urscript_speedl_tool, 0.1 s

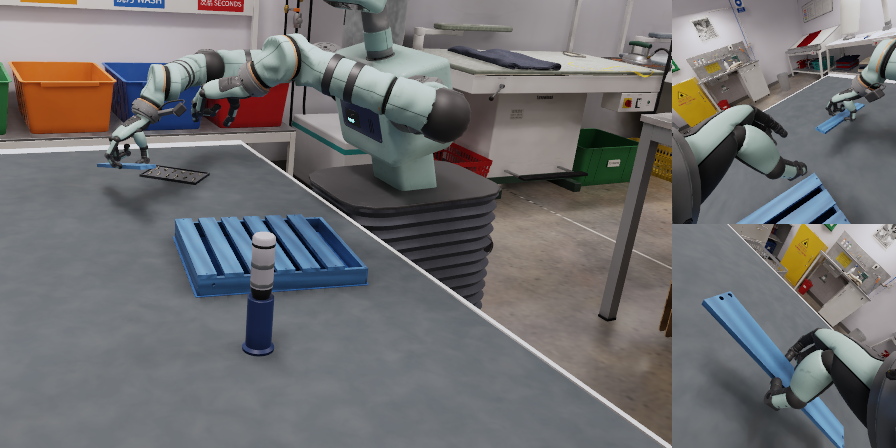R -402 472 1517, 9 99 -12, -81 0 -59, 17, tips 14 18 91, 14 58 92, 5 37 53. L -205 313 1359, -23 86 45, 96 13 26, 29, tips 13 -11 105, 13 -67 106, 5 -37 62. Base. Camera 567, 3 35 94, 100 -9 0

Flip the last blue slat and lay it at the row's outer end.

speedl(in_tool([0.039, -0.003, -0.112, 0.03, 0.68, -0.04]), a=5) # right
rq_move(249) # right
set_thumb([0.000, 0.000, 0.000]) # right
set_index([0.000, 0.000, 0.000]) # right
set_middle([0.000, 0.000, 0.000]) # right
speedl(in_tool([0.057, -0.056, 0.011, 0.23, 0.64, -0.23]), a=5) # left
rq_move(165) # left
set_thumb([0.000, 0.000, 0.000]) # left
set_index([0.000, 0.000, 0.000]) # left
set_middle([0.000, 0.000, 0.000]) # left
set_base([0.000, 0.000, 0.00])
